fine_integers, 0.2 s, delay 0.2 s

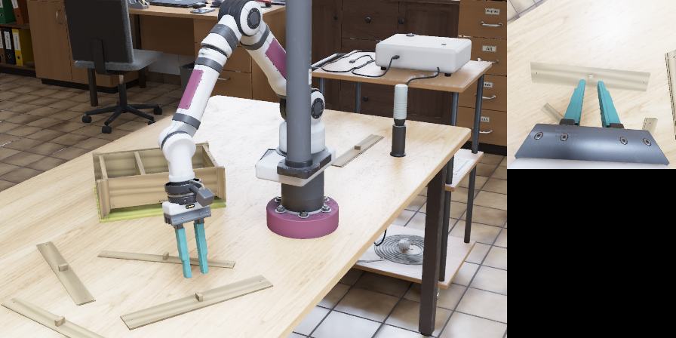R 27 409 829, -18 10 -98, 52 86 -1, 24. Camera -715 1460 1517, 47 -81 -35, -87 -49 -2
2741,40885,82851,-7889,-28335,-706,2355

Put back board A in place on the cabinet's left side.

2746,40870,82497,-7826,-28141,-838,2355
